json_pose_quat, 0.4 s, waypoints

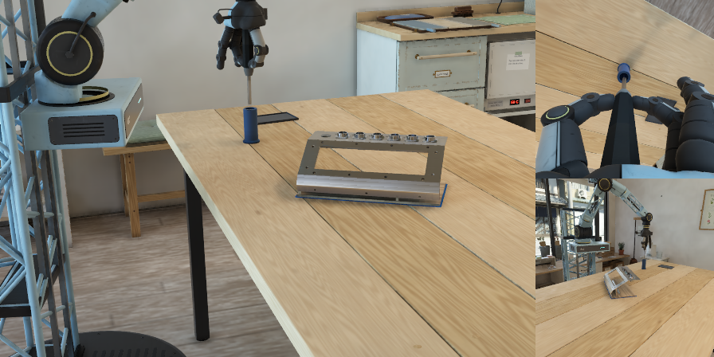R 436 470 215, -1 1 -100, -53 85 1, 22, tips 0 -26 158, 30 94 176, 0 19 160, -30 95 176. Camera 408 -1680 579, 3 95 -31, 100 -4 -3
{"arm": {"position": [0.436, 0.470, 0.215], "rotation": [0.004, 0.275, -0.961, -0.005], "gripper": 0.022, "thumb": [0.000, -0.026, 0.158], "index": [0.030, 0.094, 0.176], "middle": [0.000, 0.019, 0.160], "ring": [-0.030, 0.095, 0.176]}}

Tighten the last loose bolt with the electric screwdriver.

{"arm": {"position": [0.436, 0.470, 0.226], "rotation": [0.007, 0.275, -0.961, -0.004], "gripper": 0.007, "thumb": [0.000, -0.013, 0.151], "index": [0.030, 0.095, 0.176], "middle": [0.000, -0.001, 0.149]}}
